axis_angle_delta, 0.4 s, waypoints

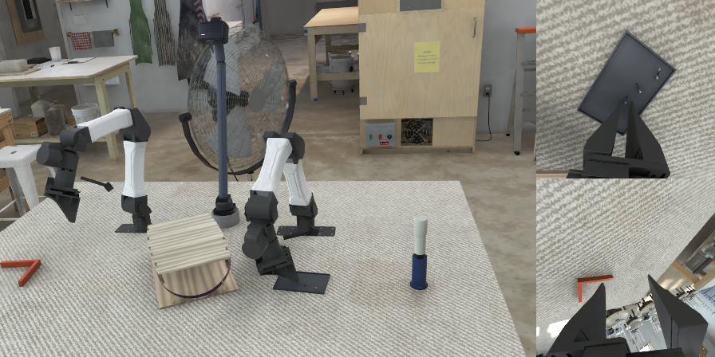R 351 -375 186, 51 -13 -85, 74 58 35, 69. L 386 309 28, -7 18 -98, 95 30 -2, 14. Camera 1658 535 852, -91 -20 -37, -18 98 -8

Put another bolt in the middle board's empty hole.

right rotation: 0.23 -0.92 0.33 0.1
left position: 0.1 -0.2 0.1; rotation: 0.96 0.26 -0.06 12.5
